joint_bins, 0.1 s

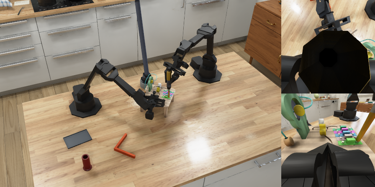R joints 41 31 93 68 82 55, 267 -44 108, -67 63 -39, 68 73 2, 0. L joints 60 12 77 6 64 -12, 302 14 232, 15 -44 -89, -94 -34 1, 28. Camera 1589 -671 1310, -73 28 -63, 37 93 -1

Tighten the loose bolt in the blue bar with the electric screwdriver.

128 128 128 128 128 128 0 128 127 131 128 124 128 87
